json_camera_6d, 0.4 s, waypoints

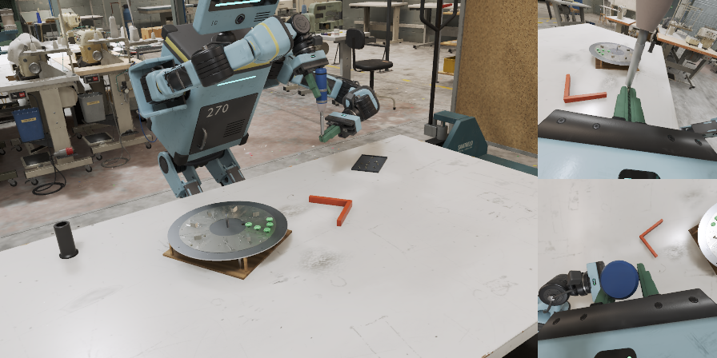R 161 -264 1452, 39 92 -1, -74 31 -60, 34. L 175 -131 1520, -70 53 -48, -67 -25 70, 2. Base. Camera 645, -6 -92 -39
{"right": {"position": [0.161, -0.264, 1.452], "rotation": [0.553, -0.236, -0.799, -0.738, 0.306, -0.601], "gripper": 0.034}, "left": {"position": [0.175, -0.131, 1.520], "rotation": [-0.250, -0.809, -0.532, -0.671, -0.251, 0.697], "gripper": 0.002}, "base": [0.000, 0.000, 0.000]}

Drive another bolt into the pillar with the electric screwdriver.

{"right": {"position": [0.160, -0.261, 1.454], "rotation": [0.556, -0.241, -0.795, -0.734, 0.307, -0.606], "gripper": 0.000}, "left": {"position": [0.175, -0.131, 1.520], "rotation": [-0.250, -0.809, -0.531, -0.671, -0.251, 0.698], "gripper": 0.000}, "base": [0.001, 0.000, -0.001]}
